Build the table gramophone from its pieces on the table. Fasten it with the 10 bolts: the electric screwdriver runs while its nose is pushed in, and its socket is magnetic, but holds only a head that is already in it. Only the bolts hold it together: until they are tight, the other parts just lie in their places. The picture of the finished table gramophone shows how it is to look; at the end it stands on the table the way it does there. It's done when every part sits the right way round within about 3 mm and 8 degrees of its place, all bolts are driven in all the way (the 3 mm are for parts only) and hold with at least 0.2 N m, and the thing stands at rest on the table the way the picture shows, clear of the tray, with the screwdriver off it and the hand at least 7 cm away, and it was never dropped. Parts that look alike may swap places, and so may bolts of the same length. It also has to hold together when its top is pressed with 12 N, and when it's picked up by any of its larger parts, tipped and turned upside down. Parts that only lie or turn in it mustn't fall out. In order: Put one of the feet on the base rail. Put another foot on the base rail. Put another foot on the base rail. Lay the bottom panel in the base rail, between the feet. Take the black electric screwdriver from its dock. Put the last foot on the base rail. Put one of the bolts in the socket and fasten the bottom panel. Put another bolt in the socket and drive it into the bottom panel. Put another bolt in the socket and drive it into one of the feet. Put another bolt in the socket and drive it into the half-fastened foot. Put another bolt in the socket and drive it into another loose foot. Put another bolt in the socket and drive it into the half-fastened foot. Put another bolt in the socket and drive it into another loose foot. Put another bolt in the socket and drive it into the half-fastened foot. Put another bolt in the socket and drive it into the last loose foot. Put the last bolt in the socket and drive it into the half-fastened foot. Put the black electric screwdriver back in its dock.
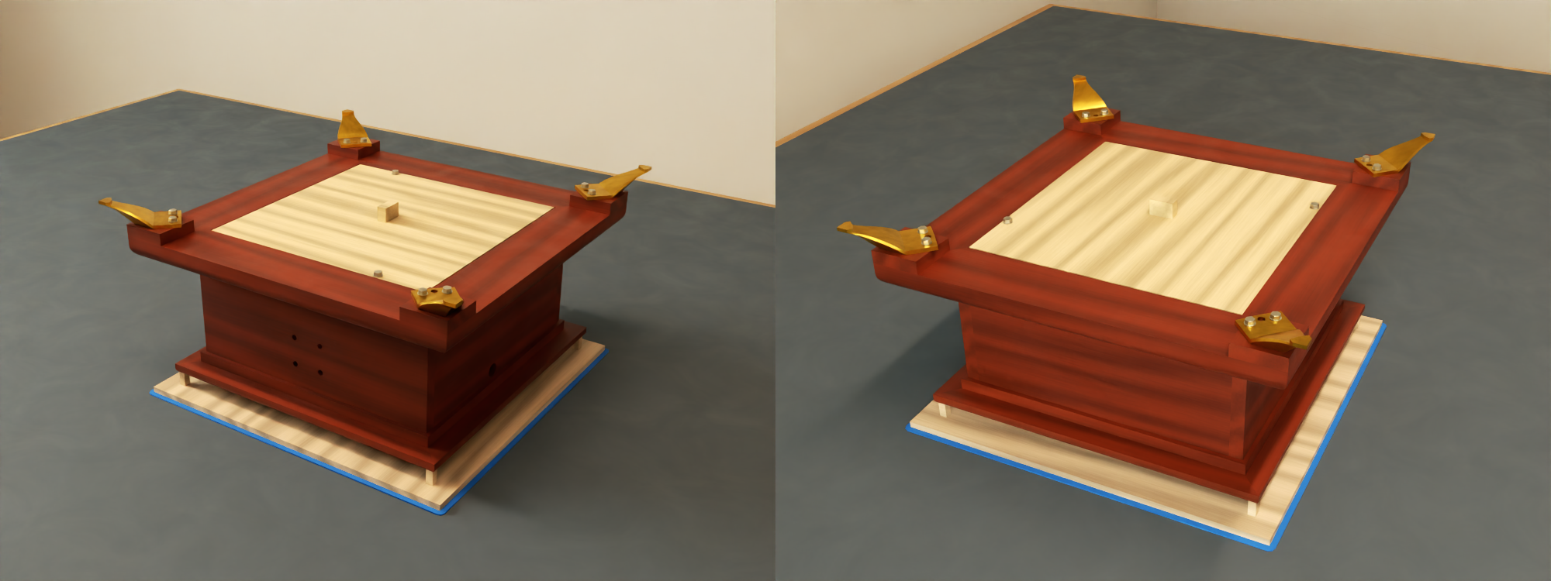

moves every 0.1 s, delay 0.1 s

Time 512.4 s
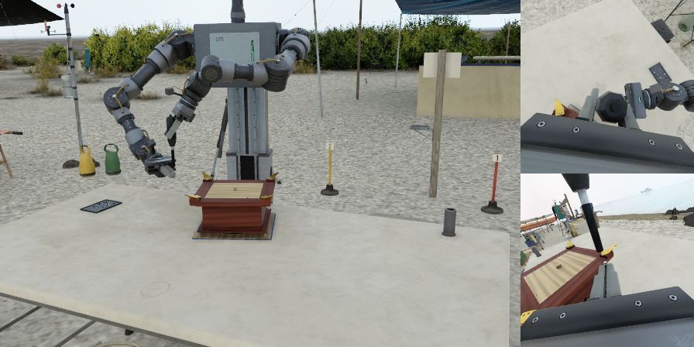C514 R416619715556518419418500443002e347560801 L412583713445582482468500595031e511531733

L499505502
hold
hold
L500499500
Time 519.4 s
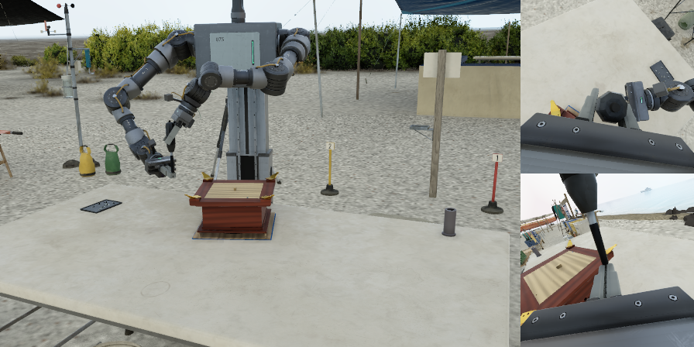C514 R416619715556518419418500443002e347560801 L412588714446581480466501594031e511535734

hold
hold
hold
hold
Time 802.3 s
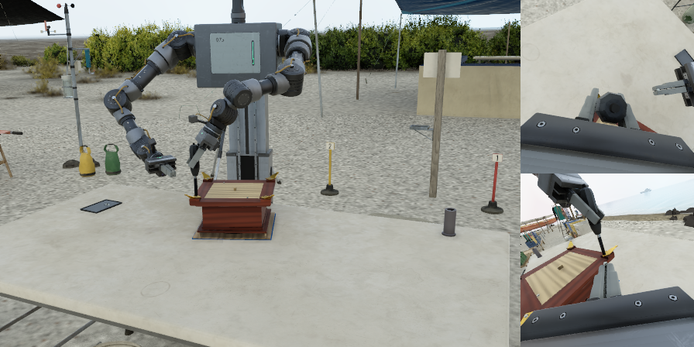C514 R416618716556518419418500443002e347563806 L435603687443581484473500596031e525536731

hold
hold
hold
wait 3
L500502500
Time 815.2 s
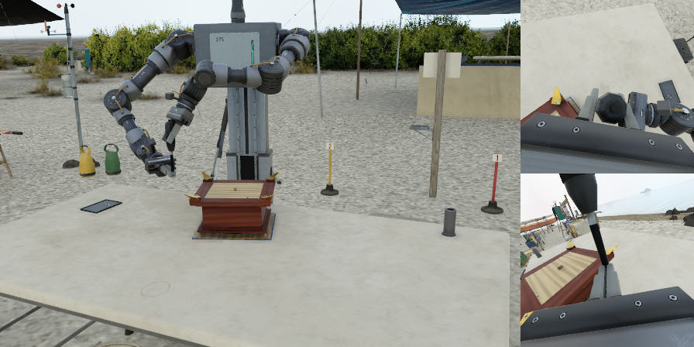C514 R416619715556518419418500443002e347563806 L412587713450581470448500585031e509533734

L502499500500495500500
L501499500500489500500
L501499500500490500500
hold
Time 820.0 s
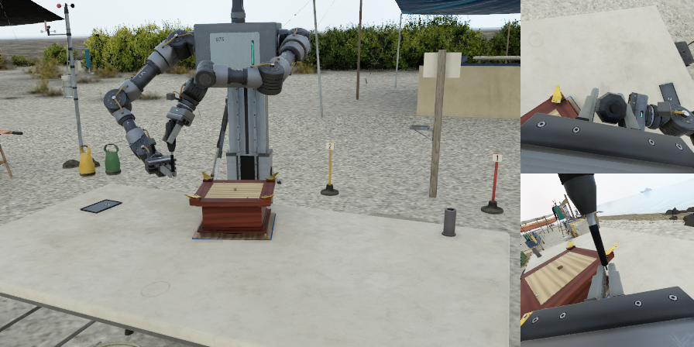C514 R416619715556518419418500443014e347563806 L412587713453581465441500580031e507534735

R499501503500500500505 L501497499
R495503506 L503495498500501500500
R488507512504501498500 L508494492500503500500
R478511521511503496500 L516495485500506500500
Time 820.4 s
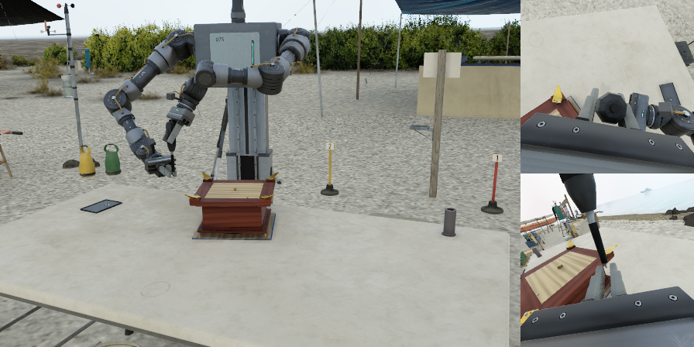C514 R415619717556518419418501443017e346563808 L413586712453581466442500581031e509533734

R468516528520505494500 L524500475500510499500
R461519531527507491500 L531505468500513499500e533494489
R457522532532510489500 L535509463500514500500
R455523533535513489500 L536510462500514500500
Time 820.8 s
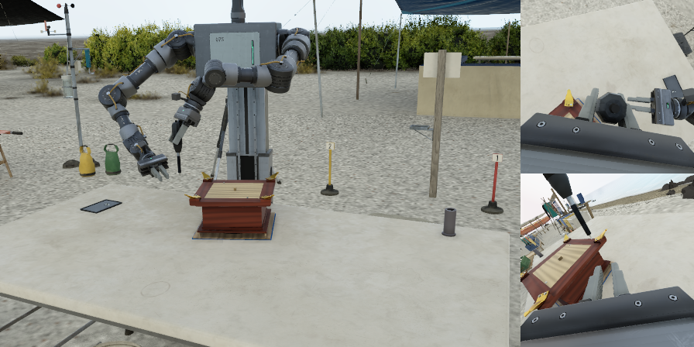C514 R402626728553535423415525454017e336555816 L422587702449582473453500589031e520532730

R453523533535515490500e478470515 L534510464500513500500
R452523534534517491500 L529509468500512501500
R452523534533519492500 L522509475499510501500
R453522533532521493500 L515509483499506500500
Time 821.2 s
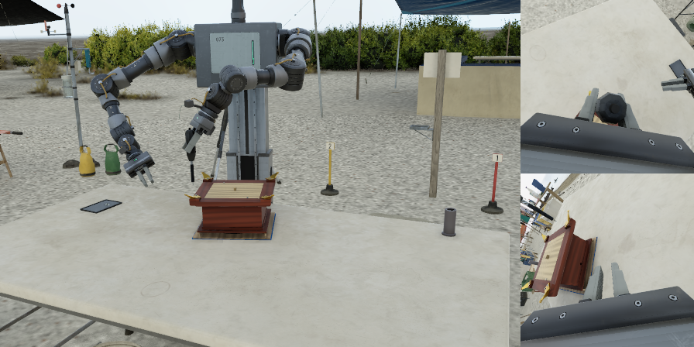C514 R383636741544562435415552491017e328545822 L435592688444581483470499595031e527530729

R453521533531523495500 L509509490499503500500
R452521533530525496500 L506510495500502500500
R452521533529526498500 L503510499
R451521534528528500500 L501507501
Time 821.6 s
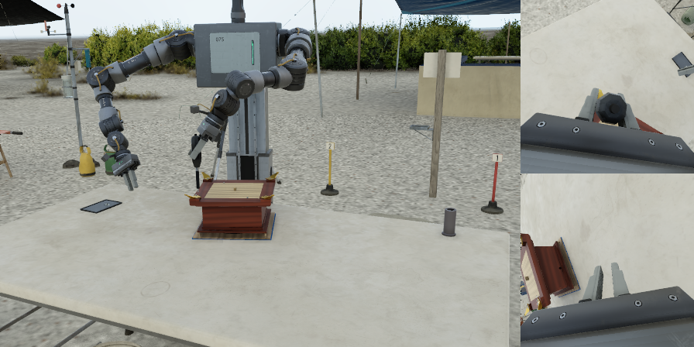C514 R365644754532582453424552540017e325539826 L438596684443581485475500597031e527531729

R451521534527529502500e498493495 L500504502
R451520534525530503500
R452520533524530505500 L501500501
R455519533522530506500 L501499500
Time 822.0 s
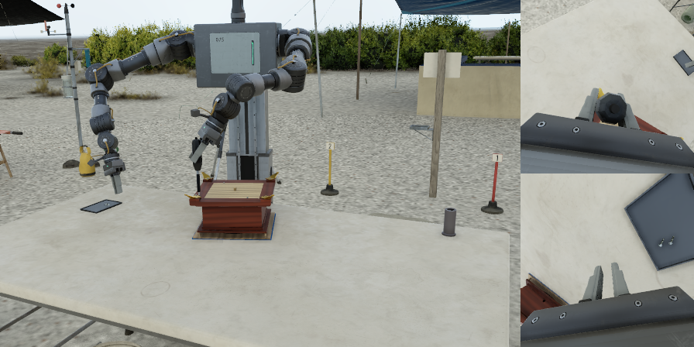C514 R345652768516596476449529581017e324538824 L438598684443581485475500597031e527532729

R460518530519527507500
R466517525515523507500
R475517518510516506500
R485517511506510504500
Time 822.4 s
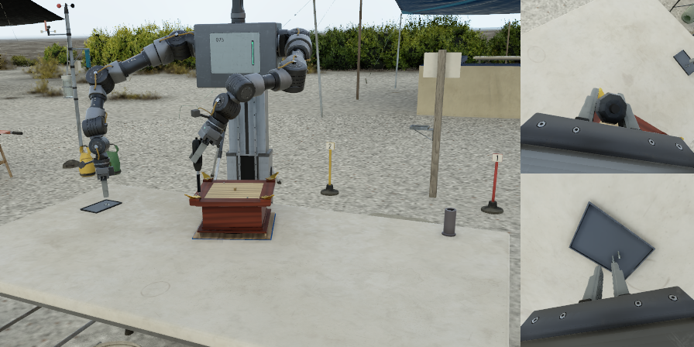C514 R330659780503600496480505598017e327541821 L438598684443581485475500597031e527532729

R492515506503505503500
R498512503
R500508501
hold
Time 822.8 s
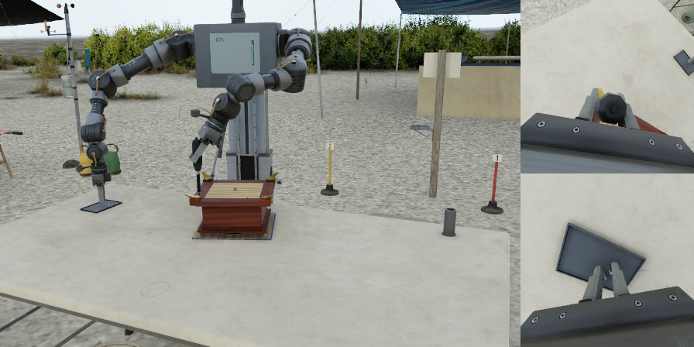C514 R327665782500600500486500599017e329545819 L438598684443581485475500597031e527532729

R500501500
hold
hold
hold
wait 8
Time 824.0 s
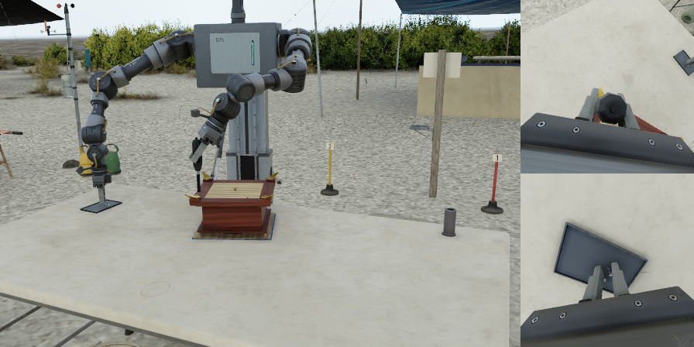C514 R327666782500600500486500599017e329546819 L438598684443581485475500597031e527532729

hold
hold
hold
hold
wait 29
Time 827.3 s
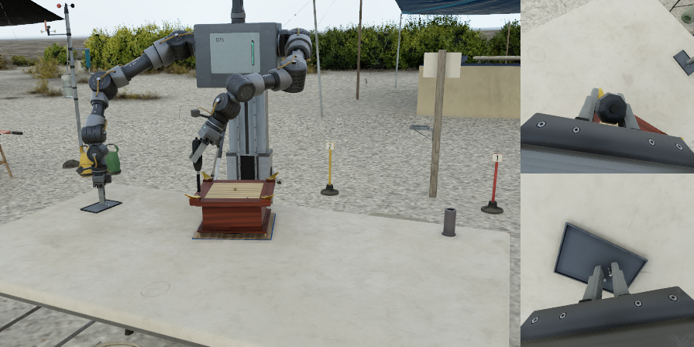C514 R327666782500600500486500599017e329546819 L438598684443581485475500597031e527532729

hold
hold
hold
hold
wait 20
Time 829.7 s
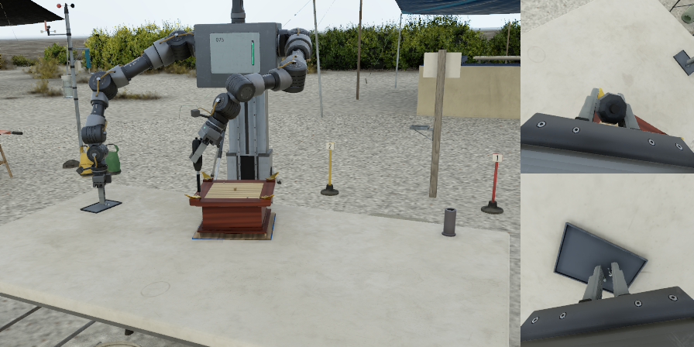C514 R327666782500600500486500599017e329546819 L438598684443581485475500597031e527532729

hold
hold
hold
hold
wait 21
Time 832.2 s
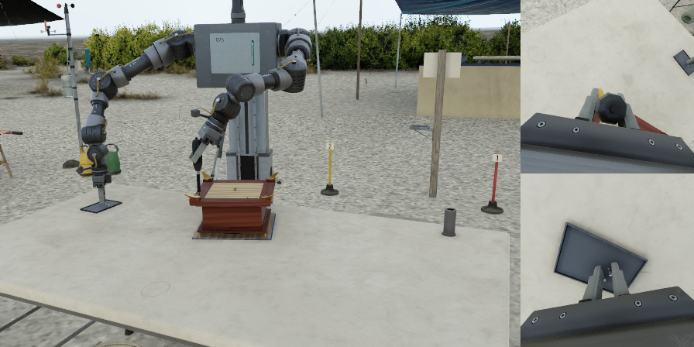C514 R327666782500600500486500599017e329546819 L438598684443581485475500597031e527532729

hold
hold
hold
hold
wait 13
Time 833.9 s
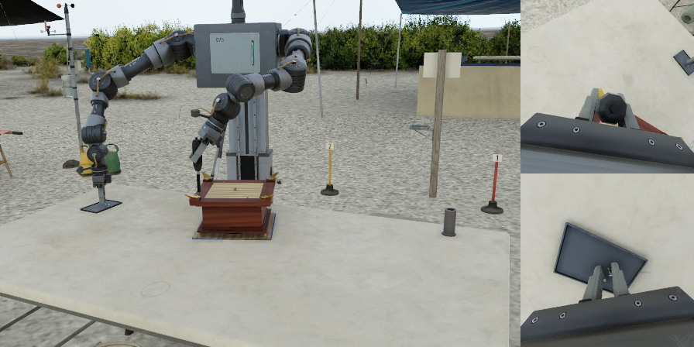C514 R327666782500600500486500599017e329546819 L438598684443581485475500597031e527532729

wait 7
R500499501500500500493
R501499501 L500500500
L499502500
R501499501 L498503501
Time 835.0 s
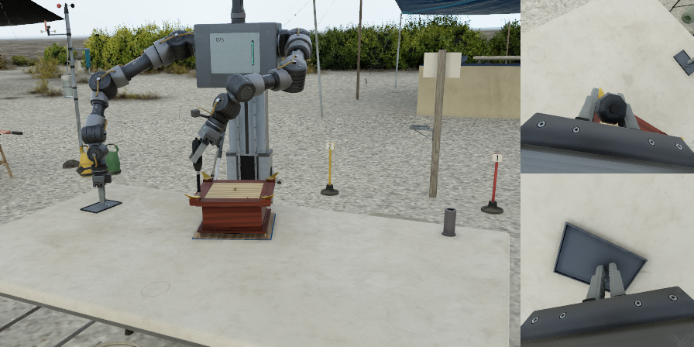C514 R327666782500600500486500599009e329545819 L438598684443581485475500597031e527532729

L499503501
R500500502 L500501500
R501502502 L500500499
R501504501 L501500499
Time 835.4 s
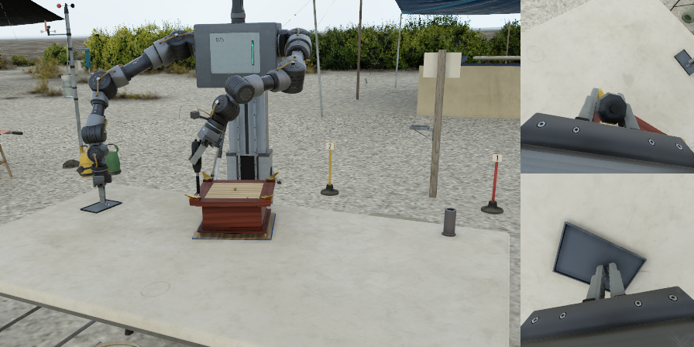C514 R327666783500600500486500599009e329545819 L438600684444581485475500597031e526533730

R501506500 L502500500
R500505500 L502500501
R501504500 L501500502
R501503499 L500499502
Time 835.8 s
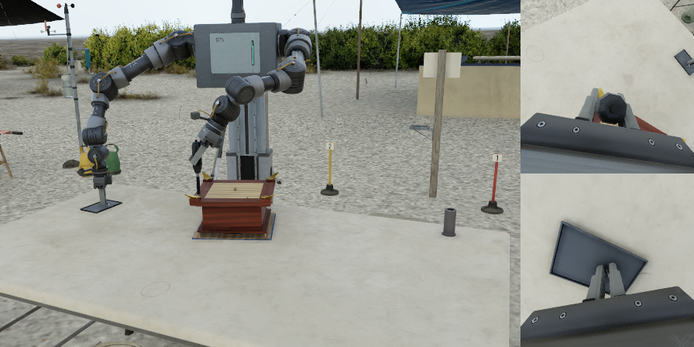C514 R327668783500600500486500599009e330547819 L438600684443581485475500597031e527533730

R501502499500500500491 L499499501
L499499500
L499499498
L500498499
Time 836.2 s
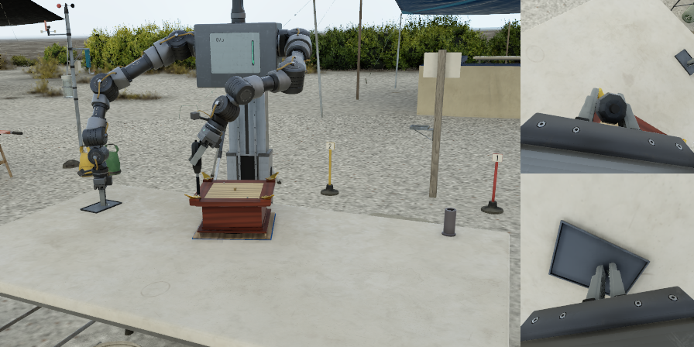C514 R328668782500600500486500599002e330548818 L437600684444581485475500597031e526533730

L501498500
L501499501
hold
hold
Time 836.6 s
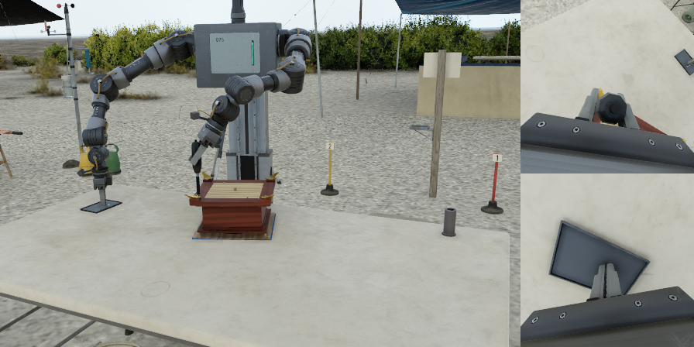C514 R328668782500600500486500599002e330548818 L438600684444581485475500597031e526533730

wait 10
R500498500 L501500500
R502493499500501500500 L501503500
R507486495498503498500 L501505500
R515480488495505496500 L501505501
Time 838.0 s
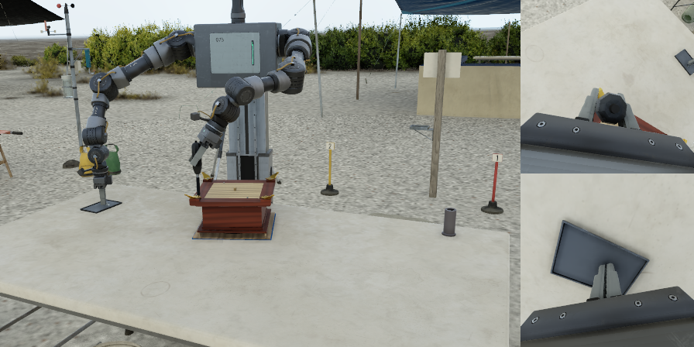C514 R329666782501600499488501599002e329546819 L438601684443581486475500597031e526534730

R525478481491509492500 L501505501
R537478472488513489500 L501506500
R545479468486515486500e494493512 L501506500
R548478465485515485500 L500506500
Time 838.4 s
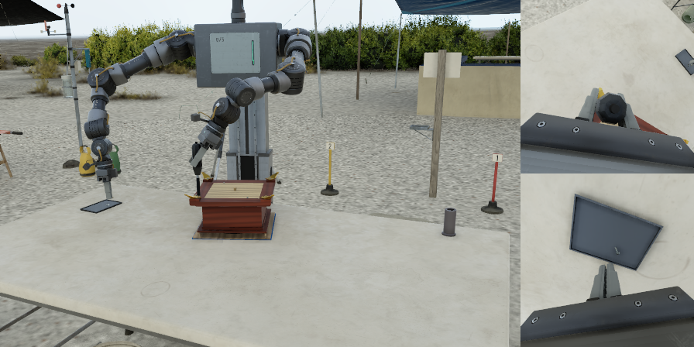C514 R342657772512598483505516599002e326542824 L438602684443581485475500597031e526534730

R546477465486515484500 L500506500
R547478464486515483500
R546478464487515482500
R546478466488514481500
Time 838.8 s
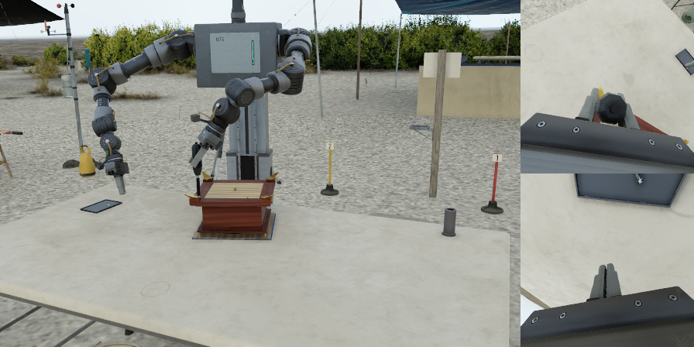C514 R360648758527588461530531590002e326543827 L438602684443581485475500597031e525534730

R546478466488513480500
R547478465488513479500
R547477464489512479500e510517496 L501506500
R546477465490511478500
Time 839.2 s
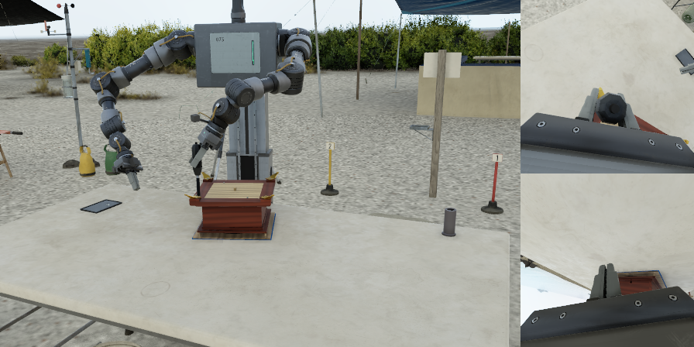C514 R378639744540571442554533578002e329549827 L438602684443581485475500597031e525534730

R546478466491510478500
R546478466491510477500 L500505500
R545477466491509477500 L500505501
R544477466491508476500
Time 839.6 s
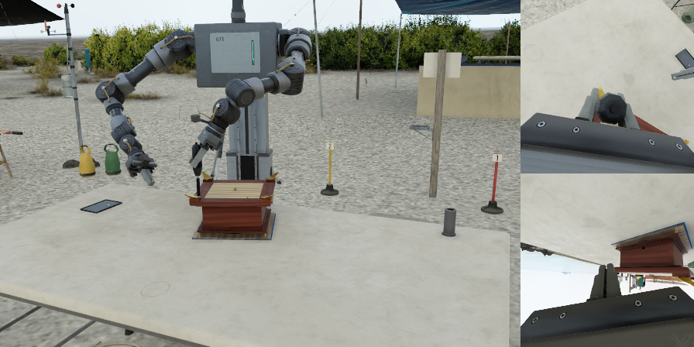C514 R396630730550549429572522566002e336559824 L438602684443581485475500597031e525534730

R542479468492507477500
R542480471493505478500e529529488
R536482475494504481500 L500505500
R527487482495503485500
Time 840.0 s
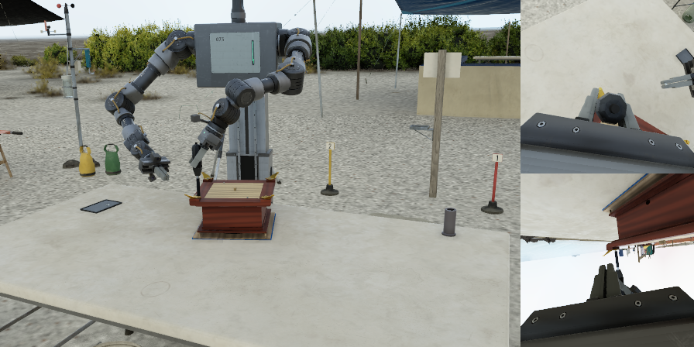C514 R412622718556525421581505558002e347570820 L438602684443581485475500597031e525535730

R516492489497502491500
L500506501
R501499498500500499500
L500506500
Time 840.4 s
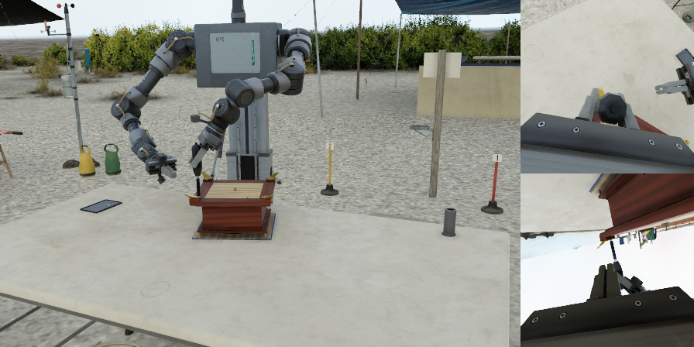C514 R416620715556518419582500557002e351574819 L438603684443581485475500597031e525535730

hold
hold
hold
hold
